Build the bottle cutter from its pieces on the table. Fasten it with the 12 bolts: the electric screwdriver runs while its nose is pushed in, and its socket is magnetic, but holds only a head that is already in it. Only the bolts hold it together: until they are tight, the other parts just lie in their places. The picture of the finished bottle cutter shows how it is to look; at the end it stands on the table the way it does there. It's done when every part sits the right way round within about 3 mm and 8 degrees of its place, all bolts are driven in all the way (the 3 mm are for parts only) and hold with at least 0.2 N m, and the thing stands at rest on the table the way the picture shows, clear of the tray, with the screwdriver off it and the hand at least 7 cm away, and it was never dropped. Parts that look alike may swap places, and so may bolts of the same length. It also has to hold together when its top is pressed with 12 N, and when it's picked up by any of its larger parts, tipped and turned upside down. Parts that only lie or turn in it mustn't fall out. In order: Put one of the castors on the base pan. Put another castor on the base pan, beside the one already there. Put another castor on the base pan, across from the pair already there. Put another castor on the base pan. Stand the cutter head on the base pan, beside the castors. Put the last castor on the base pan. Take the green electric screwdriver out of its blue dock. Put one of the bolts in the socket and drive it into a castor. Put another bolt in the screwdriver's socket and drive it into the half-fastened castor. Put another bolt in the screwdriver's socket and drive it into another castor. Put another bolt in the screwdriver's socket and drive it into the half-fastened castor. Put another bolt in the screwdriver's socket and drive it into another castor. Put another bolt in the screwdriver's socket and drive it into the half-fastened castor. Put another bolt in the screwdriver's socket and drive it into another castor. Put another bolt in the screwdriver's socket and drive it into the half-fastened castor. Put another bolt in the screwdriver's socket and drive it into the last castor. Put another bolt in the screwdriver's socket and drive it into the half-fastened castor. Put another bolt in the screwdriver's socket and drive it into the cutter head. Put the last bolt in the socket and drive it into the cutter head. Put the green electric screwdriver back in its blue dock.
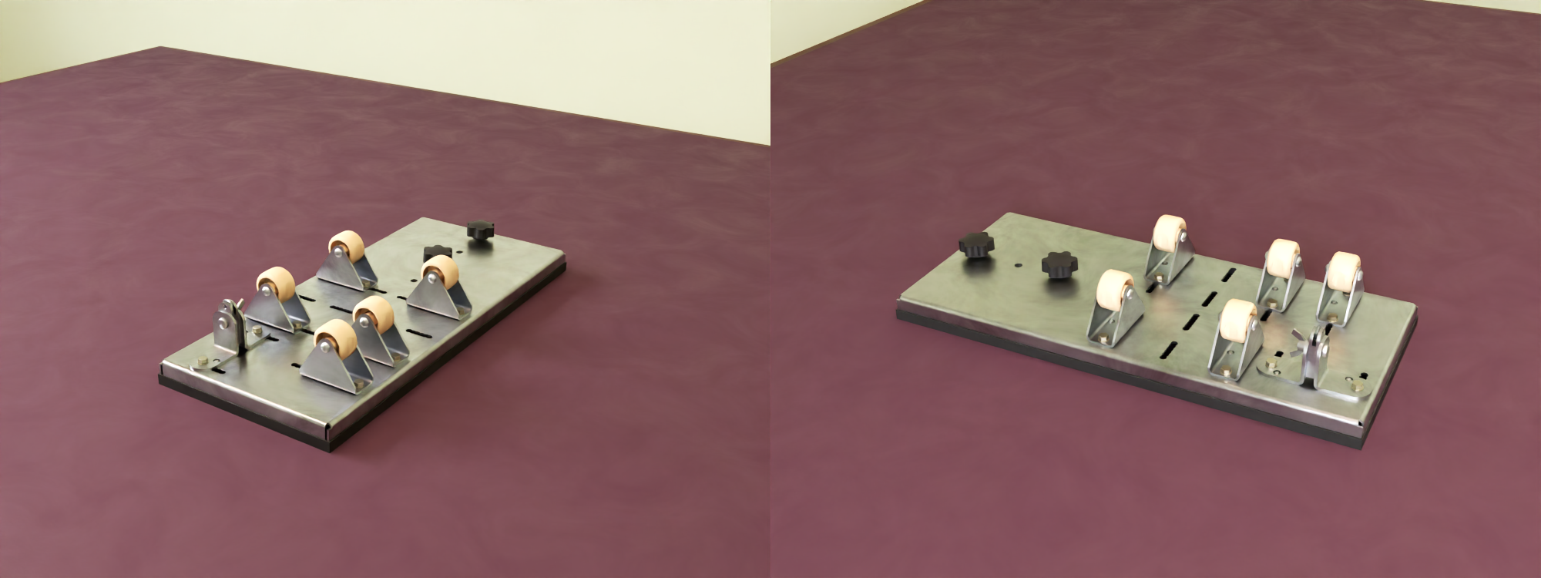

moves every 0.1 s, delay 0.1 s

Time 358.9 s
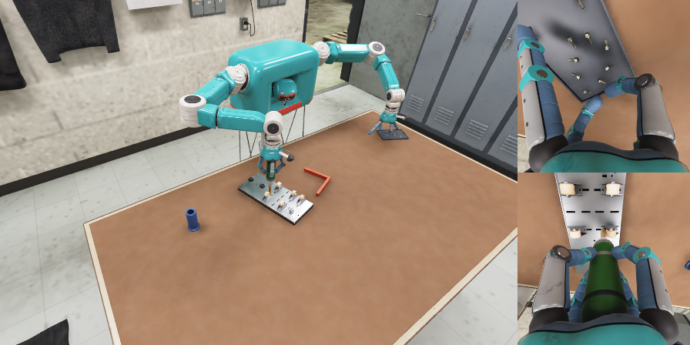C540 R513680468498600498400498494028t500479621i522500622m500519623r481500622e443621481 L675713592500600499534500406010t500511611i591500613m500489611r405500610e658628655

Ri457497461r541497464
Ri457497461r541497464
R499505501i457497461r541497465
Ri457497461r541497465
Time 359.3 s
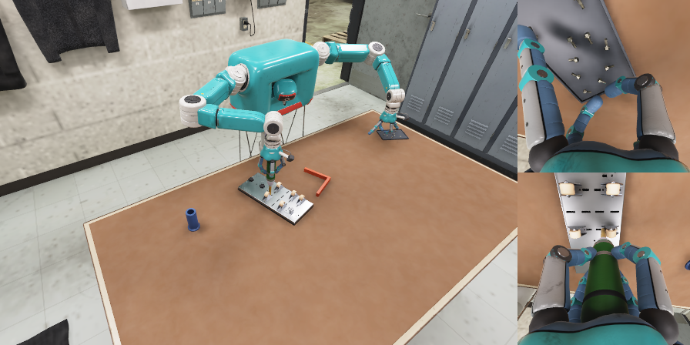C540 R513680468498600498400498494028t500479621i522500622m500519623r481500622e443621481 L675713592500600499534500406010t500511611i591500613m500489611r405500610e658628655

Ri457497461r541497465
Ri457497461r541497464
R499505500i457497461r541497464
Ri457497461r541497464
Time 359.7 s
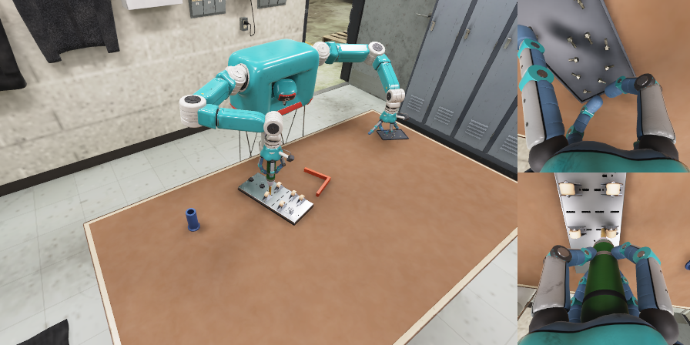C540 R513680468498600498400498494028t500479621i522500622m500519623r481500622e443621481 L675713592500600499534500406010t500511611i591500613m500489611r405500610e658628655

R499505501i457497461r541497465
Ri457497461r541497465
Ri457497461r541497465
Ri457497461r541497464
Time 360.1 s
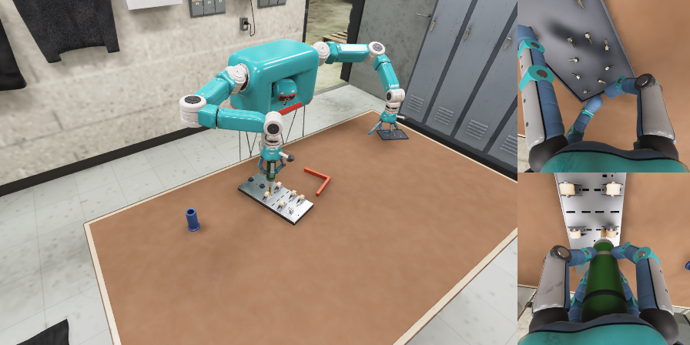C540 R513680468498600498400498494028t500479621i522500622m500519623r481500622e443621481 L675713592500600499534500406010t500511611i591500613m500489611r405500610e658628655

Ri457497461r541497464
R499505501i457497461r541497464
Ri457497461r541497465
Ri457497461r541497465
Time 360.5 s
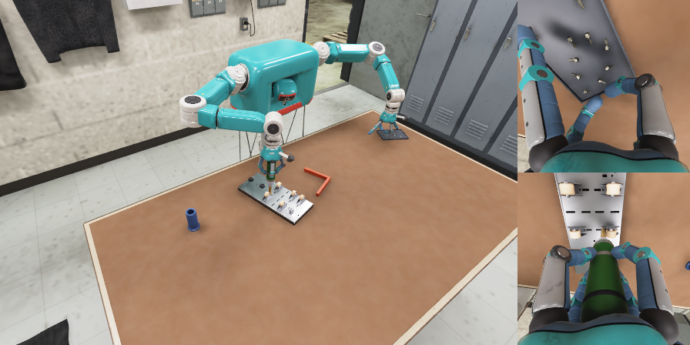C540 R513680468498600498400498494028t500479621i522500622m500519623r481500622e443621481 L675713592500600499534500406010t500511611i591500613m500489611r405500610e658628655

R499505500i457497461r541497465
Ri457497461r541497464
R499505501i457497461r541497464
Ri457497461r541497464
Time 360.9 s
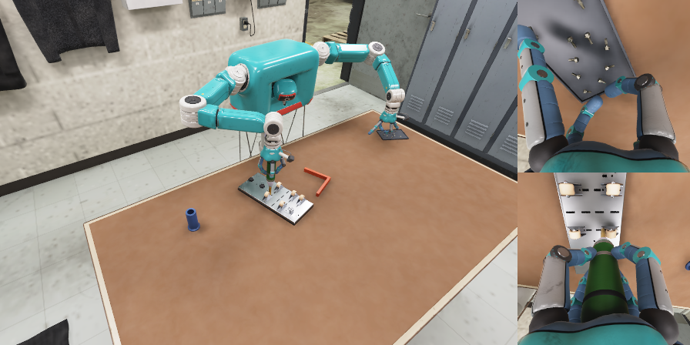C540 R513681468498600498400498494028t500479621i522500622m500519623r481500622e443621481 L675713592500600499534500406010t500511611i591500613m500489611r405500610e658628655

Ri457497461r541497465
R499506501i457497461r541497465
Ri457497461r541497465
R499505501i457497461r541497464
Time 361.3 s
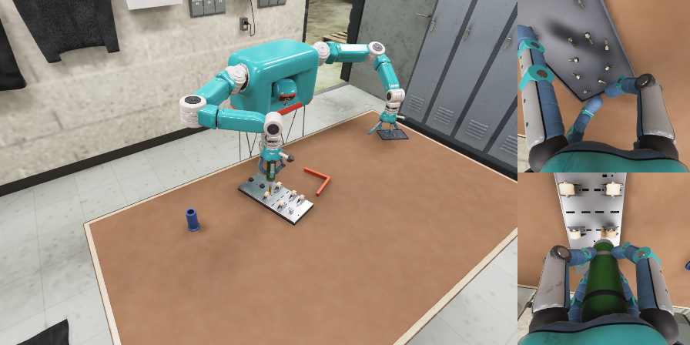C540 R513681468498600498400498494028t500479621i522500622m500519623r481500622e443621481 L675713592500600499534500406010t500511611i591500613m500489611r405500610e658628655

Ri457497461r541497464
Ri457497461r541497465
Ri457497461r541497465
Ri457497461r541497465
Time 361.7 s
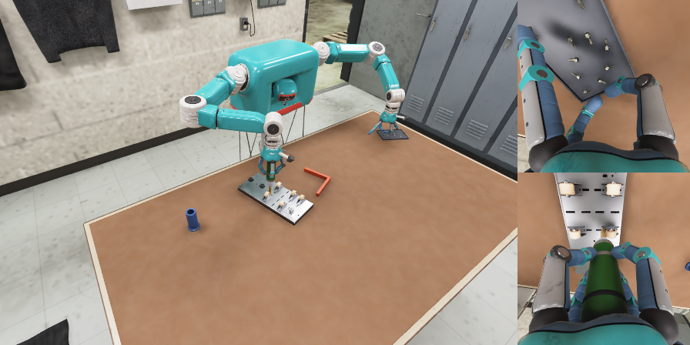C540 R513681468498600498400498493028t500479621i522500622m500519623r481500622e443621481 L675713592500600499534500406010t500511611i591500613m500489611r405500610e658628655

Ri457497461r541497465
Ri457497461r541497465e497530502
Ri457497461r541497465
R498505500i457497461r541497464
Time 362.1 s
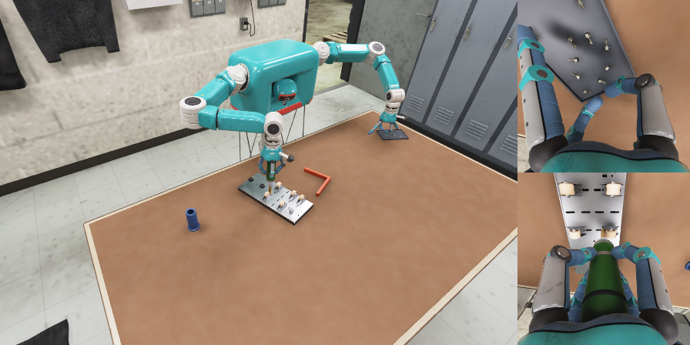C540 R514681468498600498400498493028t500479621i522500622m500520623r481500622e443626481 L675713592500600499534500406010t500511611i591500613m500489611r405500610e658627655

Ri457497461r541497464 L500499500
Ri457497461r541497464
Ri457497461r541497465
Ri457497461r541497465
Ri457497461r541497464
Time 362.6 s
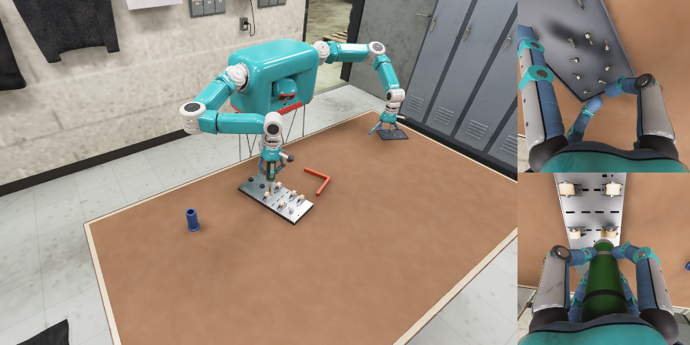C540 R513681468498600498400498494028t500479621i522500622m500519623r481500622e443628481 L675713592500600499534500406010t500511611i591500613m500489611r405500610e658627655

Ri457497461r541497465
Ri457497461r541497465
Ri457497461r541497465
Ri457497461r541497465
Ri457497461r541497465
Ri457497461r541497465
Ri457497461r541497465
Ri457497461r541497465
Ri457497461r541497465
Ri457497461r541497465
Ri457497461r541497465
Ri457497461r541497465
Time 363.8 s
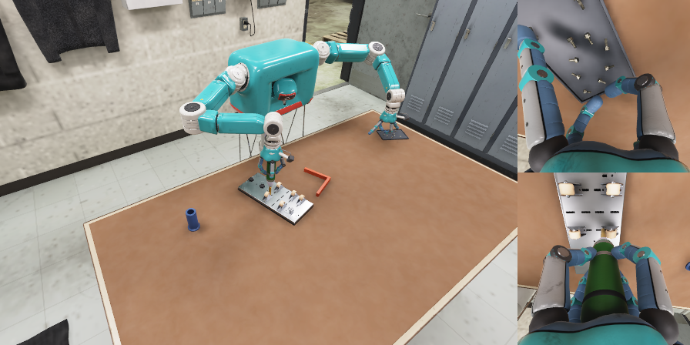C540 R513681468498600498400498494028t500479621i522500622m500519623r481500622e443628481 L675713592500600499534500406010t500511611i591500613m500489611r405500610e658627655

Ri457497461r541497465
Ri457497461r541497465
Ri457497461r541497465
Ri457497461r541497465
Ri457497461r541497465
Ri457497461r541497465
Ri457497461r541497465
Ri457497461r541497465
Ri457497461r541497465
Ri457497461r541497465
Ri457497461r541497465
Ri457497461r541497465
Ri457497461r541497465
Ri457497461r541497465
Ri457497461r541497465
Ri457497461r541497465
Ri457497461r541497465
Ri457497461r541497465
Ri457497461r541497465
Ri457497461r541497465
Ri457497461r541497465
Ri457497461r541497465
Ri457497461r541497465
Ri457497461r541497465
Ri457497461r541497465
Ri457497461r541497465
Ri457497461r541497465
Ri457497461r541497465
Ri457497461r541497465
Ri457497461r541497465
Ri457497461r541497465
Ri457497461r541497465
Ri457497461r541497465
Ri457497461r541497465
Ri457497461r541497465
Ri457497461r541497465
Ri457497461r541497465
Ri457497461r541497465
Ri457497461r541497465
R499500501i457497461r541497465 L500502500
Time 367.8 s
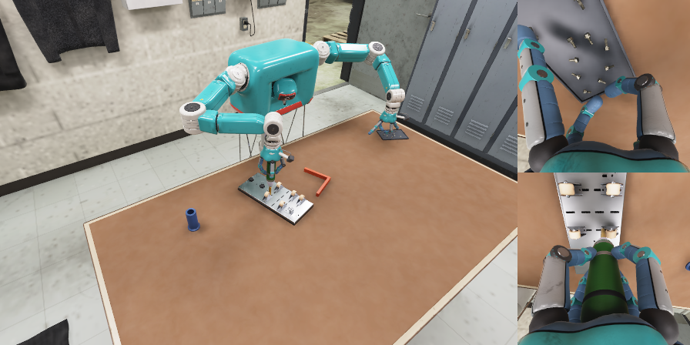C540 R513681468498600498400498494028t500479621i522500622m500519623r481500622e443628481 L675713592500600499534500406010t500511611i591500613m500489611r405500610e658627655

R499493501i457497461r541497465 L500508500500501500500
R499484500i457497461r541497465 L500510500
R500475500i457497460r541497464 L500509501
R500470501i457497460r541497464 L500507502
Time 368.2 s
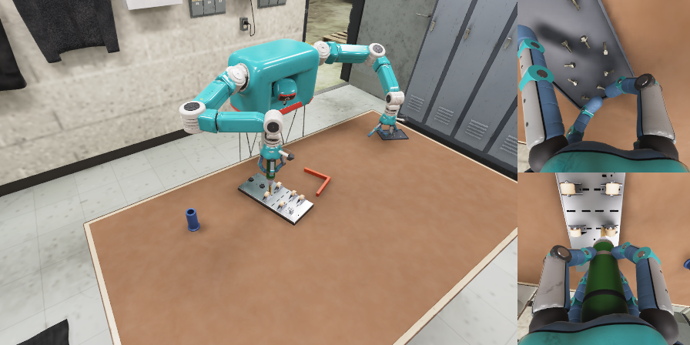C540 R513677468498600498400498494028t500479622i522500622m500519623r481500622e443627481 L675717592499600500533500406010t500511611i591500613m500489611r405500610e658629654

R499475502i457497460r541497464 L500506501
R499482501i457497460r541497464 L500504500
R500488501i457497460r541497464 L500502500i505500496m500501500
R500491500i457497460r541497464 L500502501t500496500m500505500
